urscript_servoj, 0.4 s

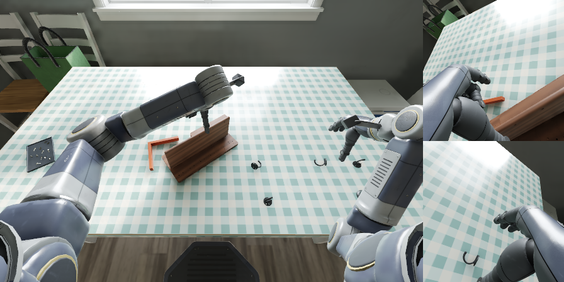R joints 56 35 -23 111 27 -105 -7, 441 -404 171, 0 0 -100, 99 -17 0, 96, tips 15 -12 123, 21 106 124, 4 106 125, -13 106 122, -28 104 102. L joints 8 72 -70 87 31 -116 93, 528 49 183, 0 0 -100, -81 -58 0, 72, tips 15 12 123, 15 -106 123, 6 -44 74, -10 -40 66, -22 -39 60. Torso joints 529. Base. Head 0 53. Camera 108 -1 622, 60 0 -80, 0 -100 0
servoj([0.9841, 0.6083, -0.3989, 1.9343, 0.4792, -1.8295, -0.1169]) # right
rq_move(0) # right
set_thumb([0.015, -0.012, 0.123]) # right
set_index([0.021, 0.106, 0.124]) # right
set_middle([0.004, 0.106, 0.125]) # right
set_ring([-0.013, 0.106, 0.122]) # right
set_little([-0.028, 0.104, 0.102]) # right
servoj([0.1483, 1.2587, -1.2171, 1.5258, 0.5376, -2.0159, 1.6235]) # left
rq_move(64) # left
set_thumb([0.015, 0.012, 0.123]) # left
set_index([0.015, -0.106, 0.123]) # left
set_middle([0.006, -0.044, 0.074]) # left
set_ring([-0.010, -0.040, 0.066]) # left
set_little([-0.022, -0.039, 0.060]) # left
set_torso([0.529])
set_base([0.000, 0.000, 0.0000])
set_head([0.0024, 0.9264])

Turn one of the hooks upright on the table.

rq_move(65) # right
set_index([0.015, 0.106, 0.124]) # right
set_middle([0.006, 0.044, 0.079]) # right
set_ring([-0.010, 0.040, 0.073]) # right
set_little([-0.021, 0.038, 0.070]) # right
set_thumb([0.015, 0.013, 0.123]) # left
set_index([0.015, -0.105, 0.123]) # left
set_middle([0.006, -0.043, 0.075]) # left
set_little([-0.021, -0.039, 0.060]) # left
set_base([0.000, 0.000, -0.0002])
